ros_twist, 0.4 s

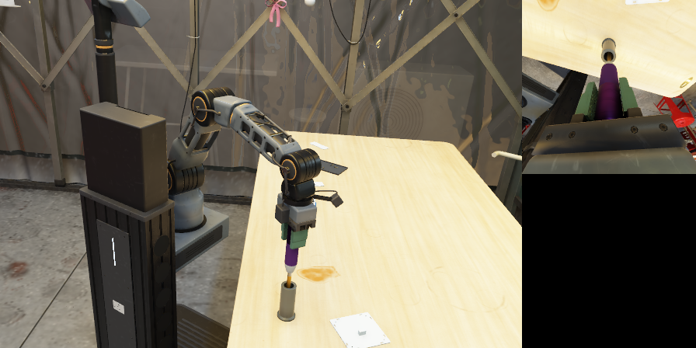R -89 -486 994, 0 0 -100, -51 -86 0, 32. Base. Camera -990 -941 1613, 77 48 -41, 54 -84 5

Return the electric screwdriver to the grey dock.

twist: {linear: {x: 0.001, y: 0.000, z: -0.083}, angular: {x: 0.00, y: 0.00, z: 0.00}}
gripper: {position: 0.000}
cmd_vel: {linear: {x: 0.000, y: 0.000}, angular: {z: 0.000}}
